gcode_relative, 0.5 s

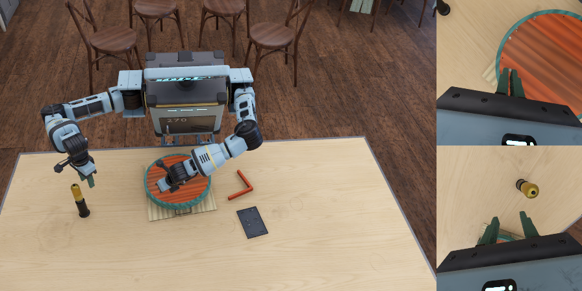R 457 -414 250, 0 0 -100, -71 -71 0, 44. L 421 -122 130, -33 -38 -86, -57 81 -14, 6. Base. Camera 1505 -17 1495, -70 8 -71, 9 100 3

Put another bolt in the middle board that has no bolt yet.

T2 G91 G1 X-6.2 Y-33.4 Z-12.6 A6.9 B5.8 C8.0 S0.0
